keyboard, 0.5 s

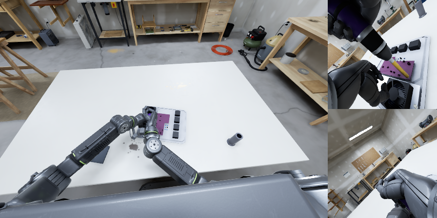R -105 480 344, -71 9 70, 70 -5 71, 0, tips 30 55 85, 17 32 57, 5 30 59, -7 24 58, -18 23 57. L -104 631 340, 12 98 13, -69 17 -70, 3, tips 15 -28 90, 15 -51 92, 6 -36 62, -8 -34 55, -18 -33 50. Base. Head -6 54. Camera 1453, 0 81 59, 100 0 0

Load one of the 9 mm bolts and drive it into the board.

R> r1 thumb -1 1 -1 ring 0 0 -2 L> x1
